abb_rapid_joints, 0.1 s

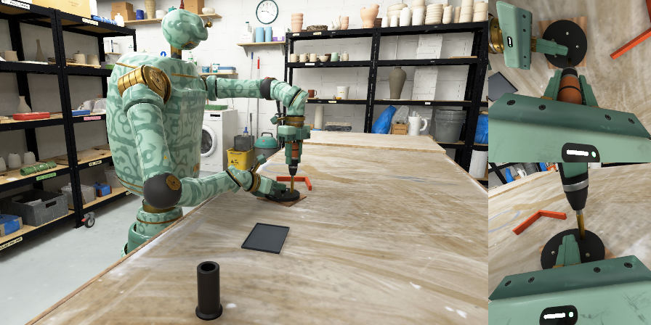R joints 35 35 -70 112 -17 -33 -108, 472 -1 45, 70 65 -29, 68 -73 0, 0. L joints 101 9 -97 83 122 -100 59, 508 -1 144, 0 0 -100, 71 71 0, 32. Torso joints 267. Base. Camera 535 -1092 385, -18 96 -23, 98 18 0
T_ROB_R: MoveAbsJ [34.5,34.8,-69.7,111.9,-16.5,-33.1,-108.3], vmax, fine, tool0;
T_ROB_R: g_MoveTo 0.0;
T_ROB_L: MoveAbsJ [101.1,9.4,-96.8,82.8,122.4,-100.4,59.1], vmax, fine, tool0;
T_ROB_L: g_MoveTo 31.9;
Set_torso [266.8];
Set_base [0.0,0.0,0.0];

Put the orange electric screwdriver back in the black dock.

T_ROB_R: MoveAbsJ [34.7,34.9,-70.0,111.7,-16.0,-33.3,-108.4], vmax, fine, tool0;
T_ROB_L: MoveAbsJ [101.0,9.5,-96.8,82.7,122.3,-100.3,59.0], vmax, fine, tool0;
T_ROB_L: g_MoveTo 21.9;
